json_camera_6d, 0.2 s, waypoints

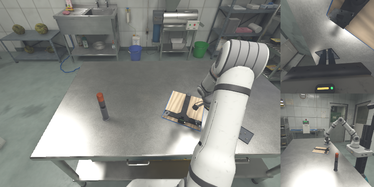R 450 156 793, 47 80 37, -11 -36 93, 6. Base. Head 0 43. Camera 731, 0 -73 -69
{"arm": {"position": [0.450, 0.156, 0.793], "rotation": [-0.877, 0.473, 0.081, -0.110, -0.361, 0.926], "gripper": 0.006}, "base": [0.000, 0.000, 0.000], "head": [0.008, 0.756]}

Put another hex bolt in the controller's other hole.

{"arm": {"position": [0.424, 0.150, 0.797], "rotation": [-0.938, 0.346, 0.002, -0.144, -0.395, 0.907], "gripper": 0.004}, "base": [0.000, 0.000, 0.000], "head": [0.009, 0.756]}
